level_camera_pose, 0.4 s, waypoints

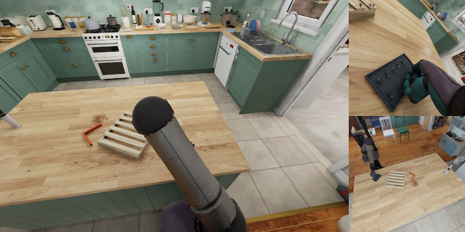R 62 765 442, 1 100 3, 34 -3 94, 0, tips 18 39 106, 19 52 108, 6 44 68, -10 41 60, -22 40 54. Base. Camera 767, 0 71 71, 100 0 0
R516691360501600503534497594000t500500500i500500500m500500500r500500500l500500500 B500500500

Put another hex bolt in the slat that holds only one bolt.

R515689360t500502499i500498499l501500501
